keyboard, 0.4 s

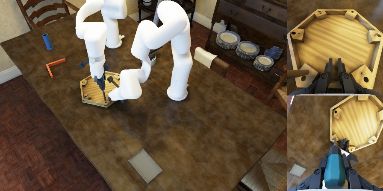R -222 876 842, 0 100 -1, 21 1 98, 33. L -183 1049 888, -54 67 51, 69 0 72, 13. Camera 1084, 0 77 64, 100 0 0

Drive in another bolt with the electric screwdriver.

R> f1 w1 x13 L> x1
